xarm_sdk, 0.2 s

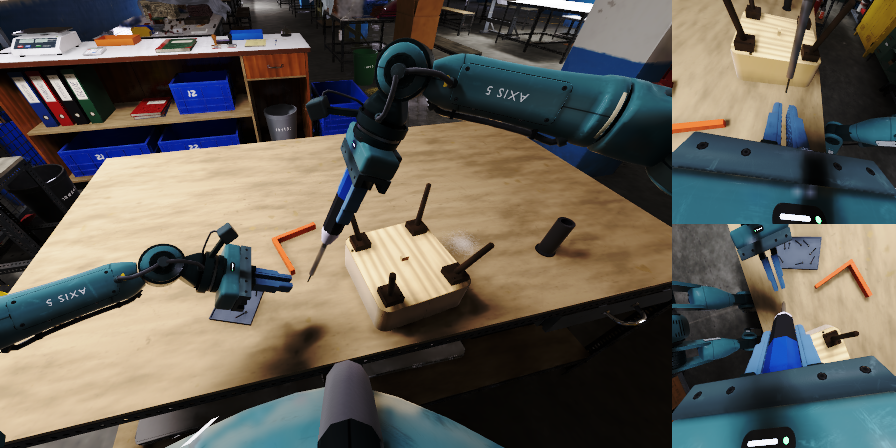R 455 5 289, -10 34 -94, 98 18 -4, 31. L 425 114 122, 22 -83 -50, -97 -25 -2, 8. Base. Head 2 43. Camera 112 3 576, 73 3 -68, 4 -100 0
right.set_servo_cartesian([454.7, 4.6, 289.2, -177.8, -20.5, 99.6])
right.set_gripper_position(243)
left.set_servo_cartesian([424.8, 113.6, 122.4, -177.4, -59.8, -77.9])
left.set_gripper_position(61)
base.move(0.0, 0.0, 0.0)
head.move(2.0, 43.1)

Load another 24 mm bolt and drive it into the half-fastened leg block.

right.set_servo_cartesian([478.7, -14.7, 295.6, -178.7, -16.5, 99.9])
right.set_gripper_position(2)
left.set_servo_cartesian([426.1, 151.5, 101.8, -174.8, -45.9, -82.6])
left.set_gripper_position(69)
base.move(-0.1, 0.2, 0.0)
head.move(2.2, 43.1)
